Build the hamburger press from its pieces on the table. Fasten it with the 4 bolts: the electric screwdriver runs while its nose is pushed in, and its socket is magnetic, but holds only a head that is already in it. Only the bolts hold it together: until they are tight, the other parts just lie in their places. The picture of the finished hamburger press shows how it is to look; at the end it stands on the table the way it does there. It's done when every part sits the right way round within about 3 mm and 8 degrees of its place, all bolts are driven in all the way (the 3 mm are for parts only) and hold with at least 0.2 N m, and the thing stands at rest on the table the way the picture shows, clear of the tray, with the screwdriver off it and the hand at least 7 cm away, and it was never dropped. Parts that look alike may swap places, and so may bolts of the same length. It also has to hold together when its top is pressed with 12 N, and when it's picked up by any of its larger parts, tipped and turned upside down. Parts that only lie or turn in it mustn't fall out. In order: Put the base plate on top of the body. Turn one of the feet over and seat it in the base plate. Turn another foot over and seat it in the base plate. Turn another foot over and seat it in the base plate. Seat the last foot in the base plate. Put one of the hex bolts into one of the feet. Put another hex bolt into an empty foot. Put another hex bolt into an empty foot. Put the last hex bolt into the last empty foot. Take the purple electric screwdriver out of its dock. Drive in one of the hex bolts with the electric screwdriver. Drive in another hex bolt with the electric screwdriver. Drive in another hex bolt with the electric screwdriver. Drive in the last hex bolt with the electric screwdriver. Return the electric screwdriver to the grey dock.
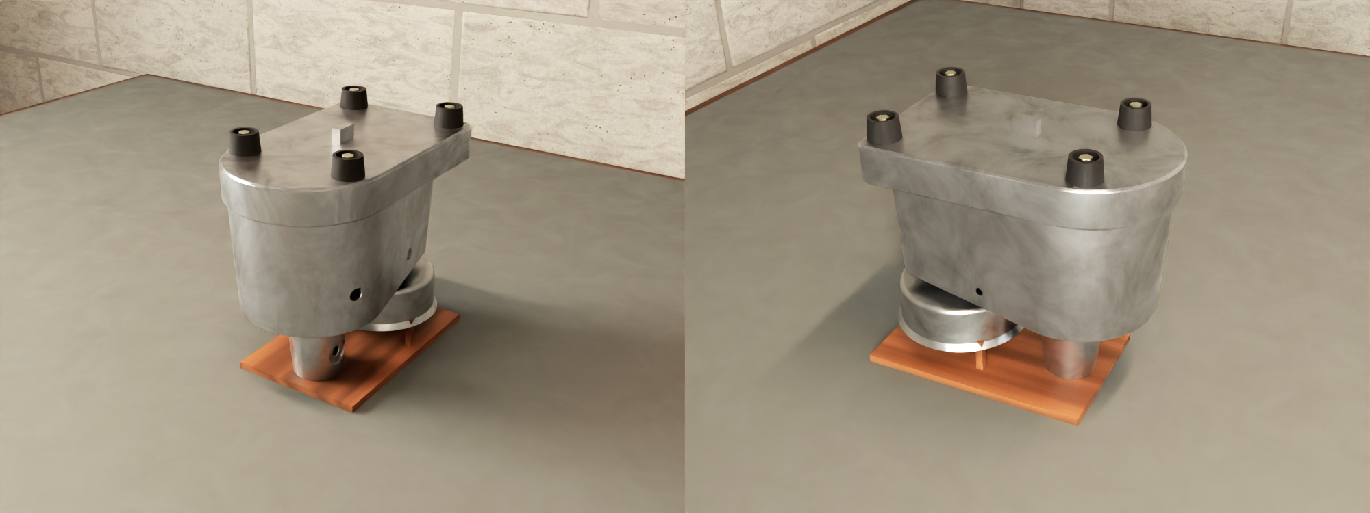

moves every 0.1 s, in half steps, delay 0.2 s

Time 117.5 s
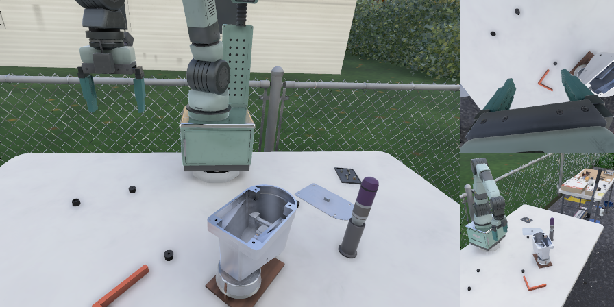C527 R444547392500600500600500509094e476454458

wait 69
R500500500500500500460
R502492499500500500460
R506478500500500500460
R523482500500496500500
R551500500500492500460
R574518499500490500466
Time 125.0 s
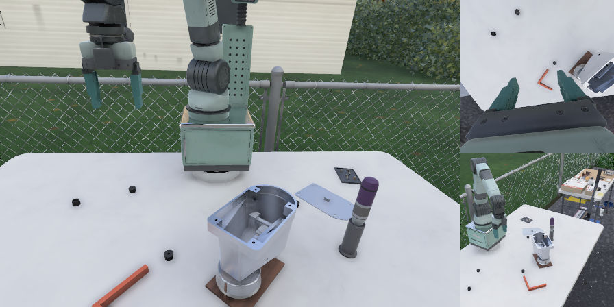C527 R445544392500600500600500509071e477454459

R589528498500488500500
R596536501500488500500
R598542505500488500500
R594544508500490500500
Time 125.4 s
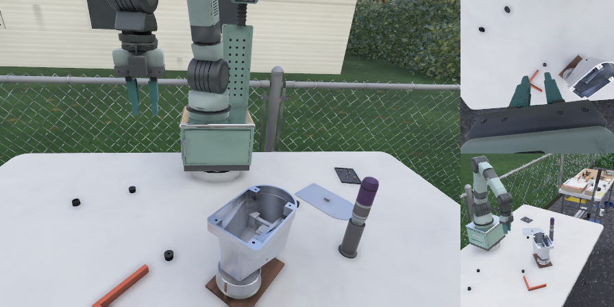C527 R462549392500600500598500518030e481453462

R595542510499490498500
R595540510499490498500
R598540511500492500500
R594542513500492500500
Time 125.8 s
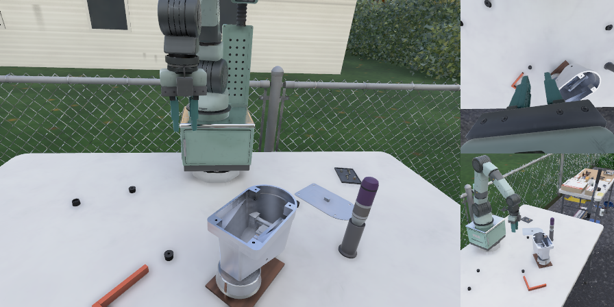C527 R484559394500600500597500526030e485453461

R595550516501492497500
R593552517499492498500
R592552518500492500500
R592552520500492500500
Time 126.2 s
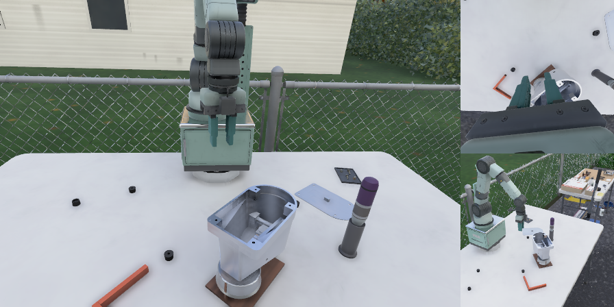C527 R505569397500600500595500531030e489454456

R589550523499492498500
R590552525499492498500
R588550525500492500500
R584548527500492500500
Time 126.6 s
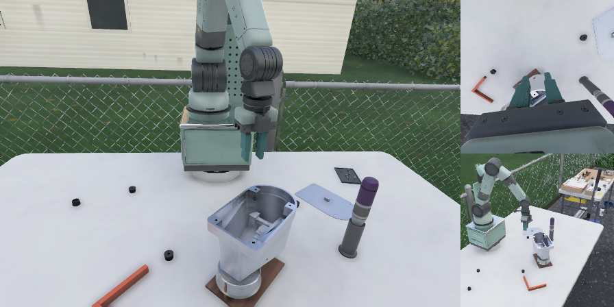C527 R525580402500600500593500537030e496458446

R586550532499492498500
R587550534499492498500
R585550535500492500500
R583550534500492500500
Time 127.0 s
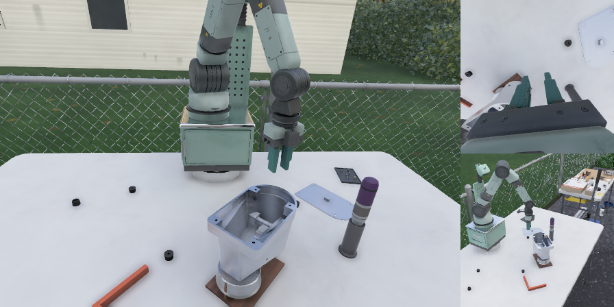C527 R544592408500600500590500543030e509464439

R584550533499492498500
R584552538499492498500
R581552541500492500500
R582554543500490500500
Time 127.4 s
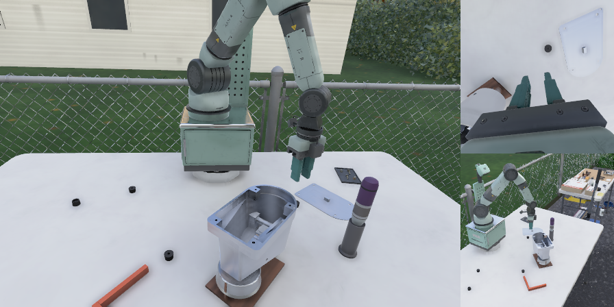C527 R563603416500600500587501549030e526472436

R580558543499490498500
R579562541501490497500
R579562541502488499500
R567556537500488500500
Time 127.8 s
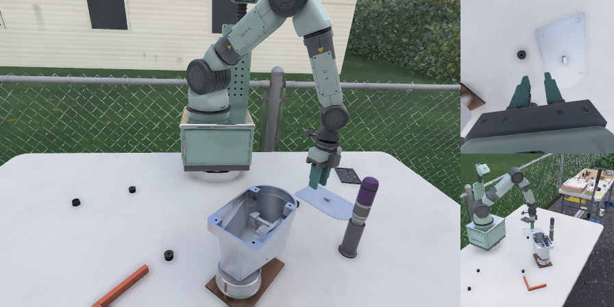C527 R581616426500600500584500555030e543483438

R552550532499490498500
R535542521499494498500
R517532513
R506520506
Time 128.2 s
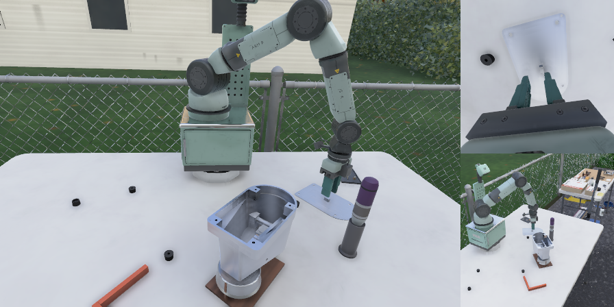C527 R594628433500600500579500561030e556496441

hold
hold
hold
hold
hold
